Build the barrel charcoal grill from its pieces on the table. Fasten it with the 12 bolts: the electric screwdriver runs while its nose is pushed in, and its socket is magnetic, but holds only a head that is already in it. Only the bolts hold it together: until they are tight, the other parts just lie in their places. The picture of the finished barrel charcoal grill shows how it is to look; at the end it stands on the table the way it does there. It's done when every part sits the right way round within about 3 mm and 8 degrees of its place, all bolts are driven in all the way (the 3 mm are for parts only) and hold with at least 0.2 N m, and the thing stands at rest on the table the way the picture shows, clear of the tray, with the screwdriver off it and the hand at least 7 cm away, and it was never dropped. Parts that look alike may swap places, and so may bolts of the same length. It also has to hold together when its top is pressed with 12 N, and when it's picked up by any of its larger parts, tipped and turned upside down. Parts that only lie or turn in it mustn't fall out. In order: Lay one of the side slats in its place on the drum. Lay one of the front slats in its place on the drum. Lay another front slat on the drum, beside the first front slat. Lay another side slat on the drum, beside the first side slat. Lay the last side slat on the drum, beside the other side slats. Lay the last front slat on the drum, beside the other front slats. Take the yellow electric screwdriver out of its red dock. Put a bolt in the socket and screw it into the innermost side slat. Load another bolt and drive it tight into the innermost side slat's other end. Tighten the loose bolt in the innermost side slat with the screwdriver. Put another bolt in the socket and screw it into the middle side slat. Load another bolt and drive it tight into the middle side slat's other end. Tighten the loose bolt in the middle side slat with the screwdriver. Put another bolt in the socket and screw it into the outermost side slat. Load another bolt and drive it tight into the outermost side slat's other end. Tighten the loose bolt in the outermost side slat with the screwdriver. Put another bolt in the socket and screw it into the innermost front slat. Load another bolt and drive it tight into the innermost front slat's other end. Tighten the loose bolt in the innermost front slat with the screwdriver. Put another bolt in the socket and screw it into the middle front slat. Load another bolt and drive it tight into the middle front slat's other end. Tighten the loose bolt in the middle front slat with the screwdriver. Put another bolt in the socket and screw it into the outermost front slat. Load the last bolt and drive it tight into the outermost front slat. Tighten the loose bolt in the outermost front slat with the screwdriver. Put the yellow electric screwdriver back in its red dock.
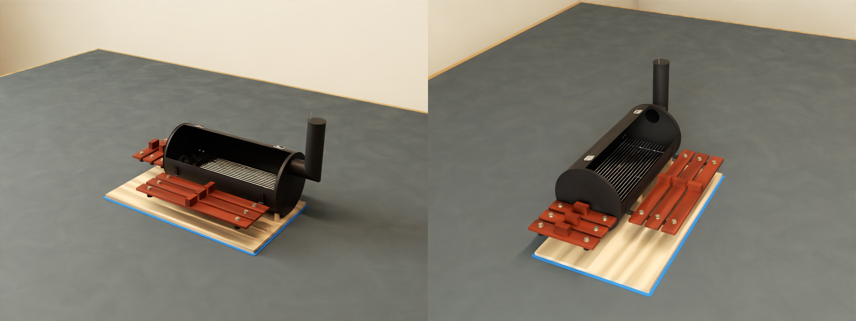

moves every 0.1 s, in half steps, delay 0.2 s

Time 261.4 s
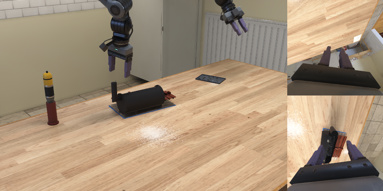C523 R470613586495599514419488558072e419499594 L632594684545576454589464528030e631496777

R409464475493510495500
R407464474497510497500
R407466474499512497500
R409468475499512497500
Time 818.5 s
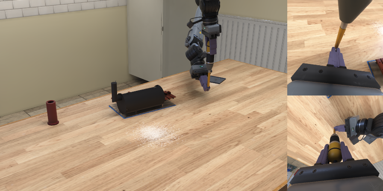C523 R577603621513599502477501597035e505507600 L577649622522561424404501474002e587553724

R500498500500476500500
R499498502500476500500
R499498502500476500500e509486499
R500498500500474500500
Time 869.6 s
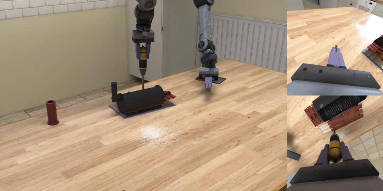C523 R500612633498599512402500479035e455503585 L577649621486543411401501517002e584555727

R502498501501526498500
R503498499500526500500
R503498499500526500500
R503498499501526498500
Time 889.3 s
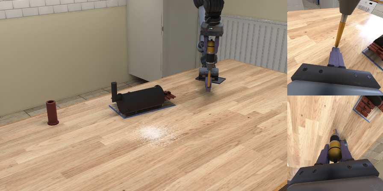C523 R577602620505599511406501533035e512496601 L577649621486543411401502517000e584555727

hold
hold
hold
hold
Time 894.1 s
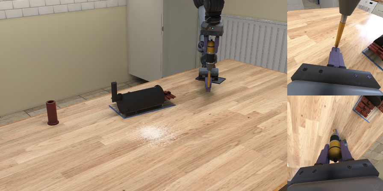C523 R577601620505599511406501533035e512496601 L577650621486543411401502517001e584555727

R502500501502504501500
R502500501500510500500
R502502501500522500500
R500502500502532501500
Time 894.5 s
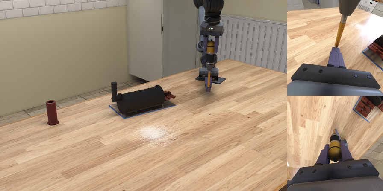C523 R577601620505599511406501535035e512496601 L577649621486543411401502517001e584555727

R501502498503534499500
R501502498501532498500e491506494
R500502500
R500502500500500500500
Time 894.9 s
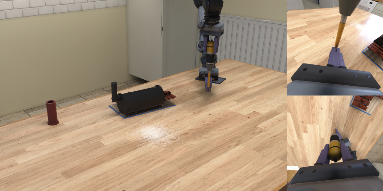C523 R577602621508599510417501555035e510498600 L577650621486543411401502517001e584555727

R500502500502494501500
hold
hold
R500504500
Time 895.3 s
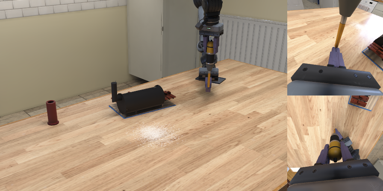C523 R577602621508599510418501557035e510498600 L577650621485543411401502517000e584555726

R500502500
hold
hold
hold
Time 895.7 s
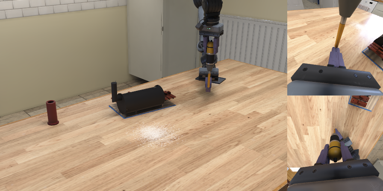C523 R577602621508599510418501557035e510498600 L577649621486543411401502517000e584555726

hold
hold
R500500500
hold
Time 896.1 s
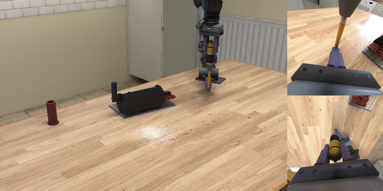C523 R577602620508599510418501557035e510498600 L577649621485543411401502517000e584555726

hold
R499504502
R500500500
R500500500
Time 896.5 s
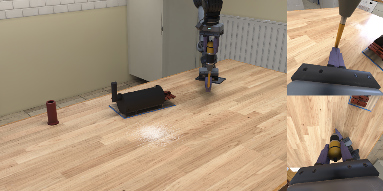C523 R577602621508599510418501557035e510498600 L577649621486543411401502517000e584555726

hold
hold
hold
hold
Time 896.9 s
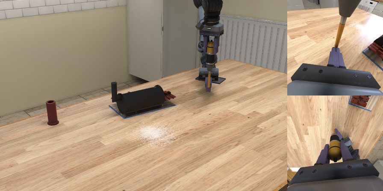C523 R577602621508599510418501557035e510498600 L577650621486543411401502517000e584555726

hold
hold
hold
hold
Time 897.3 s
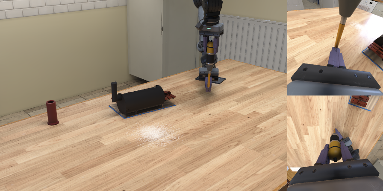C523 R577602621508599510418501557035e510498600 L577649621486543411401502517001e584555726

hold
hold
L500498500498500499514
L500500500500500500508
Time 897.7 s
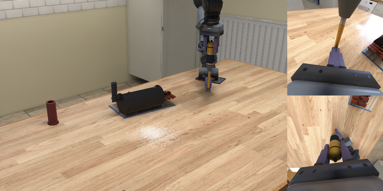C523 R577602621508599510418501557035e510498600 L577649621486543411401502517002e584555727

hold
hold
hold
hold
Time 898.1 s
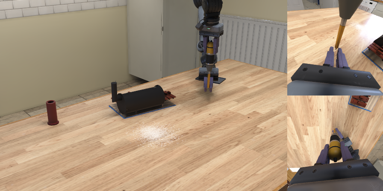C523 R577602621508599510418500557035e510498600 L577649621486543411401502517013e584555727

R500498500 L501500498500500500497
hold
R500498500 L501498498500500500506
L500498500
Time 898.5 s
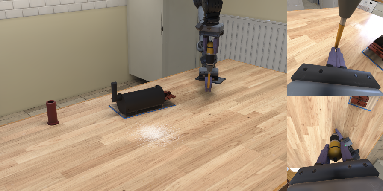C523 R577602621508599510418501557035e510498600 L577649621486543411401502517003e584555726

hold
hold
hold
R500482500 L503502514
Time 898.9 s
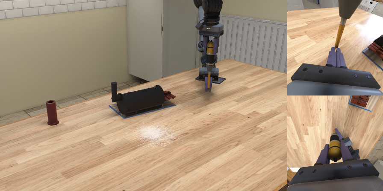C523 R577602621508599510418501557035e510498600 L577649621486543411401502517008e584555727

R499460502 L507508537502500501500
R483450495500510500500 L517516560516500498500
R458454488499528502500 L523516573533500493500
R436472481499542504500 L526514570545502490500
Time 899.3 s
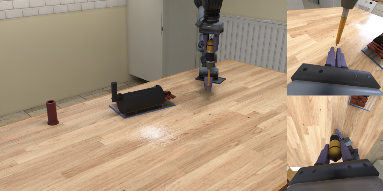C523 R576597621508599510418501558035e507495597 L578651627486545412401501517008e589554733

R432494482499548502500 L521514562550502487500
R432508482499552502500e434510470 L519512555552502488500
R431508484499554502500 L519510555554502489500
R434504483499554502500 L526506560555502487500
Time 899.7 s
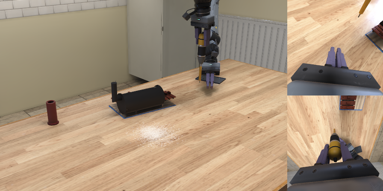C523 R561593617509599506446500584035e493495589 L584654643490576436402503518008e603547741

R435502481499554502500 L526504564555504487500
R435500481500554500500 L533500575552504488500
R436496483501554498500 L540494589549506489500
R435496485501554498500e433498489 L547490600542506491500
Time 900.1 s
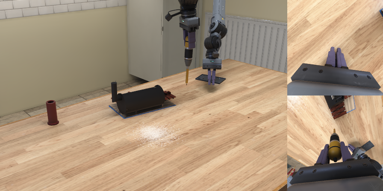C523 R548594614510600501479501598035e478498585 L589654656497594466402504522008e610542738

R431494484500554500500 L547486600533506493500
R434506483501548498500 L548486603533506493500
R441528486501538498500 L546488602536506490500
R459538490500522500500 L541492598543506489500
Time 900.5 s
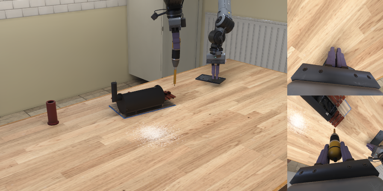C523 R534593610511599497521501598035e462498583 L599652678502600494404504527008e615536741

R482534497500508500500 L539494593550504487500
R496522499 L536508579548502487500
R501512498 L528530565541502488500
R500506500 L516538543528500494500
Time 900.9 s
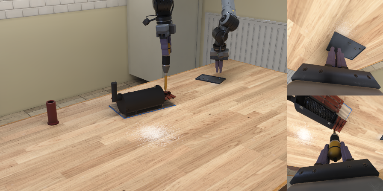C523 R527602609511599495534500594035e457502584 L608650701512595530405502532008e614537735

L506534517514500497500
L500524504
L498516499
hold
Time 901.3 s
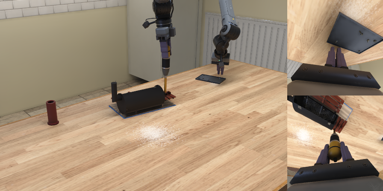C523 R526603609511599495534500594035e457503584 L611657707515589542406501533008e608541728

L500502500
hold
hold
hold
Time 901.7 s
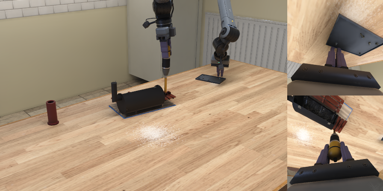C523 R526603609511599495534500594035e457503584 L610659707515589542406501533008e607541727

hold
hold
hold
hold
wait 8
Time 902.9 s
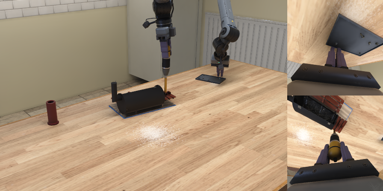C523 R526603609511599495534500594035e457503584 L610659707515589542406501533008e607541727

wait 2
R498504499
R494512500
R494514500
R497512501
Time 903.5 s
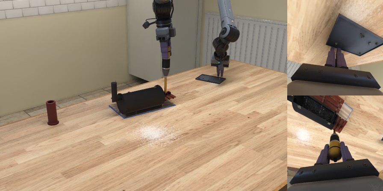C523 R526604609511599495534500594035e457503585 L610658707515589542406501533008e607541727

R500508500
R500506500
hold
R500500500
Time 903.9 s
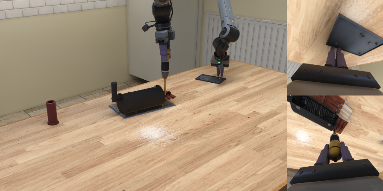C523 R526607609511599495534500594035e457505585 L610658707515589542406501533008e607541727

hold
R500500500
hold
hold
